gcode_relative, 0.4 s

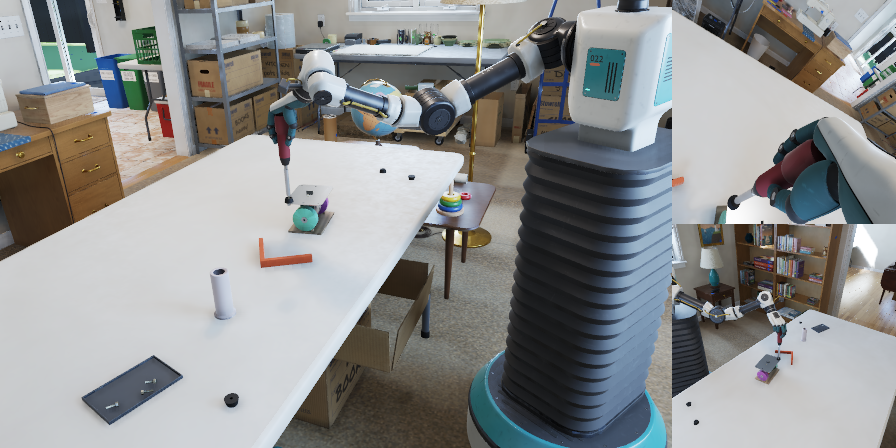R 585 -565 273, 4 -7 -100, 25 -96 7, 22, tips 16 31 124, 24 67 125, 6 69 125, -10 43 56, -22 42 51. Base. Camera 1284 648 682, -52 -74 -43, -81 59 -4

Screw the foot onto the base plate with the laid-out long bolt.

G91 G1 X0.1 Y0.7 Z-3.9 A0.0 B0.0 C0.0 S7.9
